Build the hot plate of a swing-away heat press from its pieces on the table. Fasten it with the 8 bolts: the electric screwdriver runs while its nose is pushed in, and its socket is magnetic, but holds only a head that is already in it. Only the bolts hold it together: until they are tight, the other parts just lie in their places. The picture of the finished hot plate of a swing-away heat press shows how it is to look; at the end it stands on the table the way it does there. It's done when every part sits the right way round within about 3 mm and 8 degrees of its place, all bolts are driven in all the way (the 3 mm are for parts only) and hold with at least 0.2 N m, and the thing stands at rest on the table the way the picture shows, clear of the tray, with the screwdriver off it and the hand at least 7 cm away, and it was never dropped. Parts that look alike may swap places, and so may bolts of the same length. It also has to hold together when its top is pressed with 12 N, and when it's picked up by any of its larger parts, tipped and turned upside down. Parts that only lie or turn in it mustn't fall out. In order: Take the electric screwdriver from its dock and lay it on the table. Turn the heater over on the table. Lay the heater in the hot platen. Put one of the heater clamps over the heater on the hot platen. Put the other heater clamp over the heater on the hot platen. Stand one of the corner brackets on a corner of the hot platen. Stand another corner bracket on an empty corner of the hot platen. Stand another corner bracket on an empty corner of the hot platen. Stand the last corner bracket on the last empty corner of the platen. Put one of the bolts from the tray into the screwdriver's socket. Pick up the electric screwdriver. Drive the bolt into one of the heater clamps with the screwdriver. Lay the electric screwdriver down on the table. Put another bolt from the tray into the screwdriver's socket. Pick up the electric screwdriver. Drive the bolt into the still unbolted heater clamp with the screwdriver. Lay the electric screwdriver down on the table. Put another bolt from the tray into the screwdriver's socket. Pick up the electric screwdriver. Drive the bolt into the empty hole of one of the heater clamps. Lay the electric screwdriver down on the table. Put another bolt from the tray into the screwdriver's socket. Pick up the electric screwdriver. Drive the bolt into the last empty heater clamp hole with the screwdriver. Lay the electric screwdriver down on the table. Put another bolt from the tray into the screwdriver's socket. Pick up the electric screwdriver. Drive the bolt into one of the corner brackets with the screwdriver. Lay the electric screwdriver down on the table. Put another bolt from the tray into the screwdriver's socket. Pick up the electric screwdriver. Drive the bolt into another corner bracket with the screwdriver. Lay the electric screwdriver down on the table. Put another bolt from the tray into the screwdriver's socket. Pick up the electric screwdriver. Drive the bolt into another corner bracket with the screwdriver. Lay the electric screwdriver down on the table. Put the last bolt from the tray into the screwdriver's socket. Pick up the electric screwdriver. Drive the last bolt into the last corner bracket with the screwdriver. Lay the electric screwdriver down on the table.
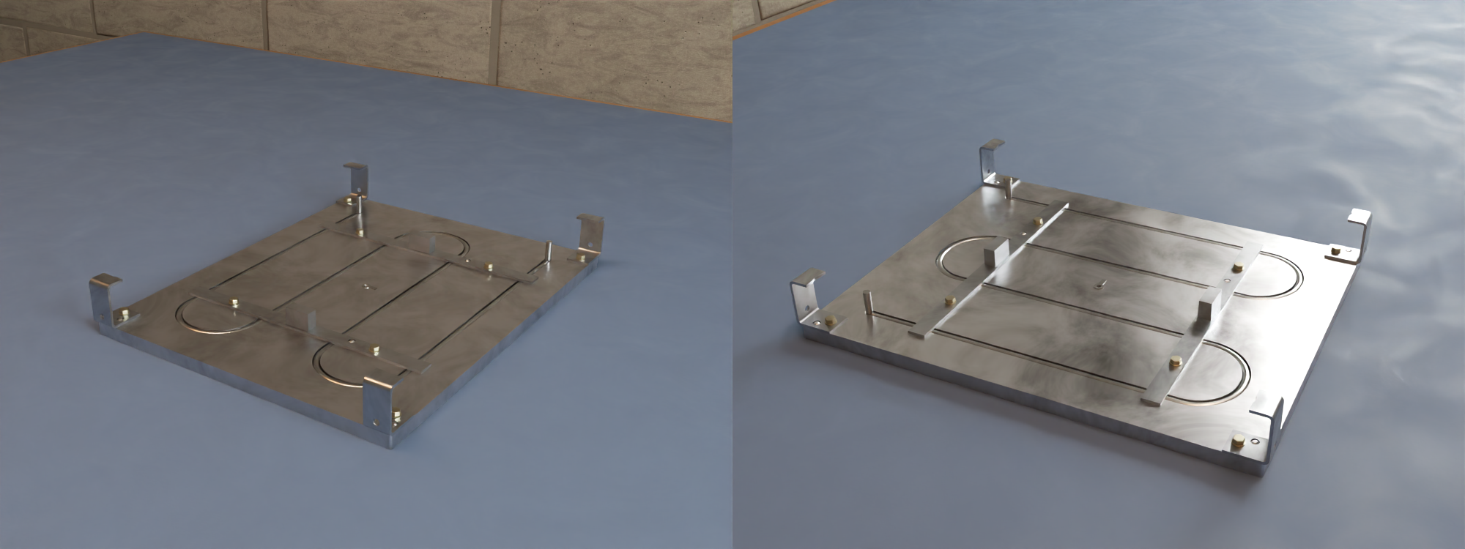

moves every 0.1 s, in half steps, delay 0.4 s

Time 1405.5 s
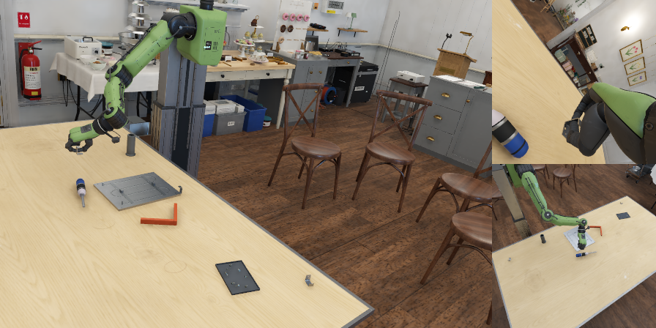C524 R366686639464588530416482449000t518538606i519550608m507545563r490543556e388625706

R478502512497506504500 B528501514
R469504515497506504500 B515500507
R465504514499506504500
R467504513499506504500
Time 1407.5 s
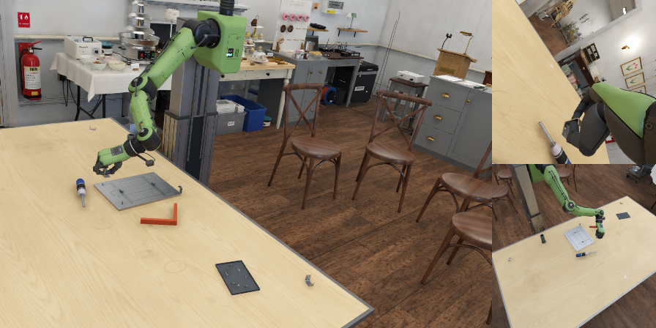C524 R398688607458586528420479444000t518538606i519550608m507545563r490543556e417625675

R502554500e496564499
R502544498e496556497
R500528498e494542497
hold
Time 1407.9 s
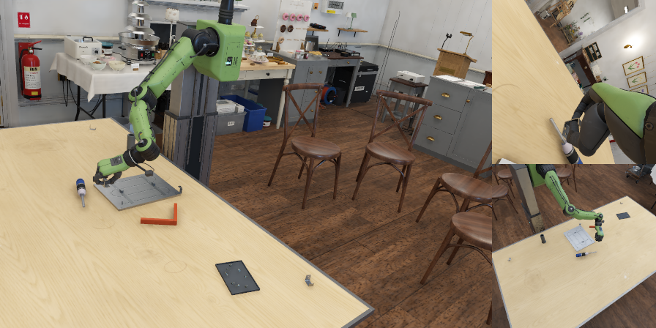C524 R398699607458587528420480444000t518538606i519550608m507545563r490543556e417635675

hold
hold
hold
hold
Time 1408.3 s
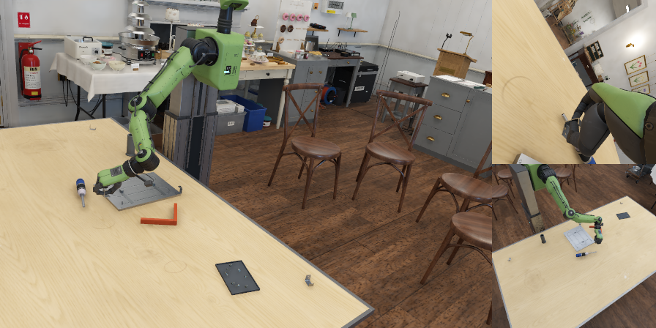C524 R398709607458587528420479444000t518538606i519550608m507545563r490543556e417645675

hold
hold
hold
hold
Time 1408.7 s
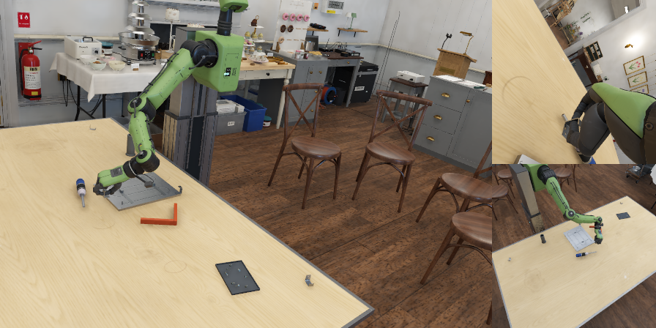C524 R398709607458586528420479444000t518538606i519550608m507545563r490543556e417646675

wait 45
R500494500500500502500
R500476502501502504500
R510468504501500506500
R541486509498494498500
R564510515497490491500
R562524517498490487500
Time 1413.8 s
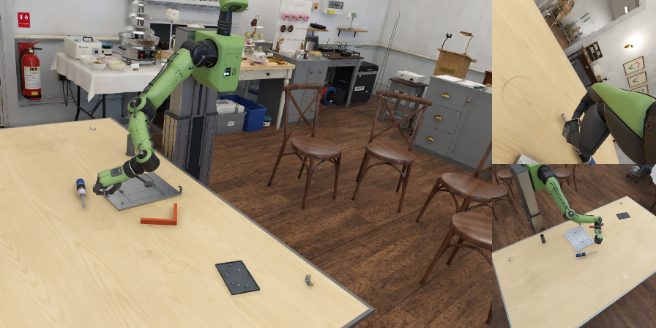C524 R398708607457586528420478444000t518538606i519550608m507545563r490543556e417645675

R543524511498492489500
R521516506
R508506501500498498500
hold
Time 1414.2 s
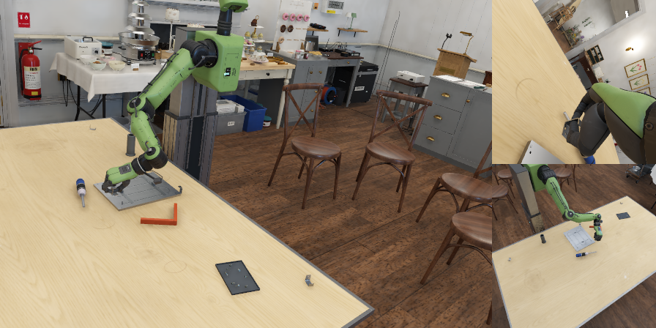C524 R407706609458587525422480441000t518538606i519550608m507545563r490543556e416646676

hold
hold
hold
R500502500
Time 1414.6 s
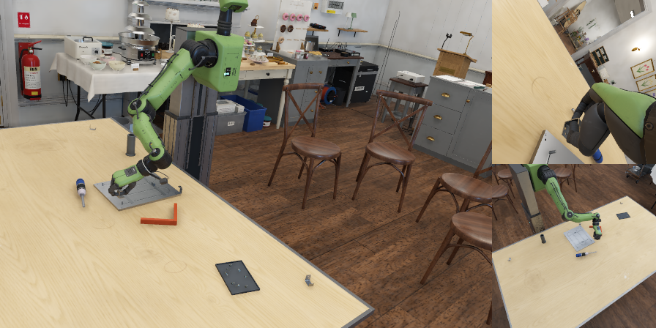C524 R411709610460589523423482438000t518538606i519550608m507545563r490543556e417648678

R500512500e500514500
R500524500e500526500
R500526500
R500514498
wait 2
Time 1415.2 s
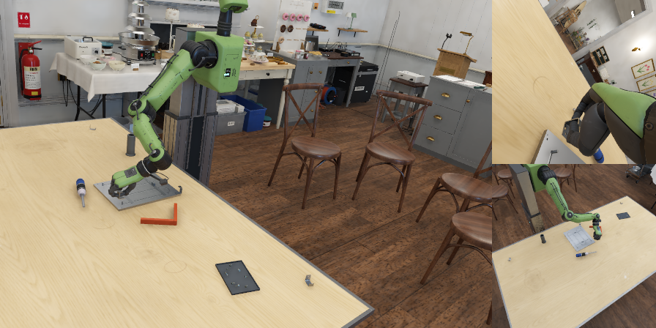C524 R411711610461589523423482438000t518538606i519550608m507545563r490543556e417649678

hold
hold
hold
hold
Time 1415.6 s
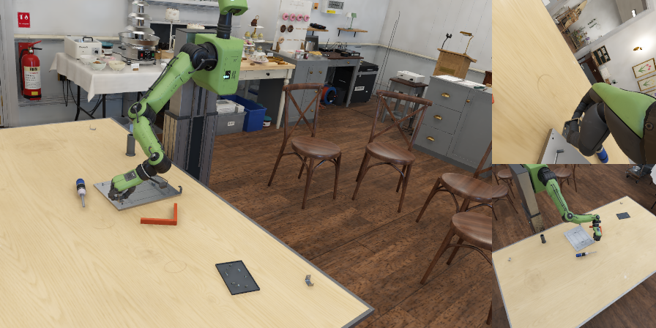C524 R411713610461589523423483438000t518538606i519550608m507545563r490543556e417652678

hold
hold
hold
hold
R500498502500500500500
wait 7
R500502500
R500510500496500497500
R502518498497498495500
R502522500497498495500
R502520500499498496500
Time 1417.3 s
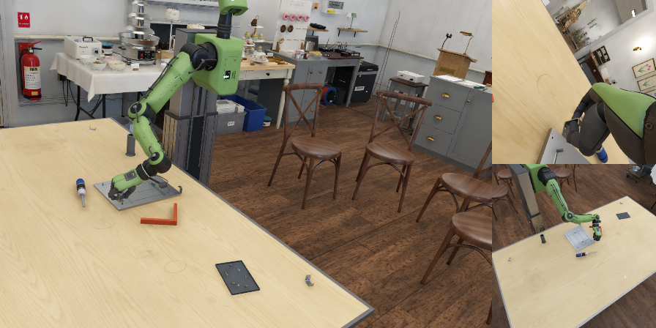C524 R411713610461589523423482438000t518538606i519550608m507545563r490543556e417652678

R500516500
R498512500500500498500
hold
hold
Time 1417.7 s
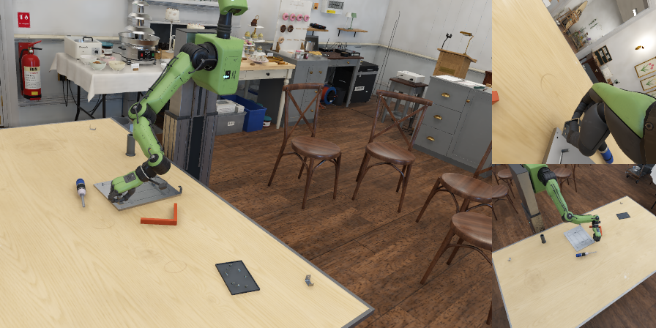C524 R411716610463590521423483438000t518538606i519550608m507545563r490543556e417652679

hold
hold
hold
hold
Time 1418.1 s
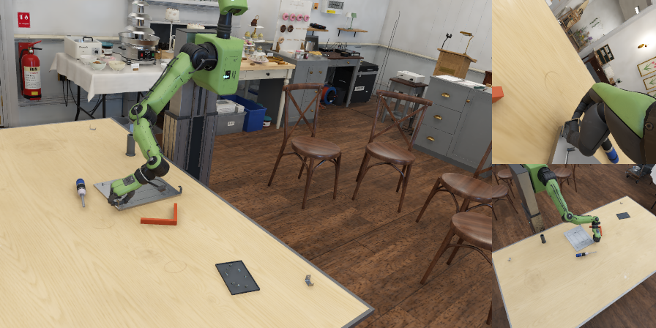C524 R411719610464591521423484438000t518538606i519550608m507545563r490543556e418653679

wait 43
R498502502498500500500
R495504503
R497504504498500500500
R500504502
hold
R500504500
hold
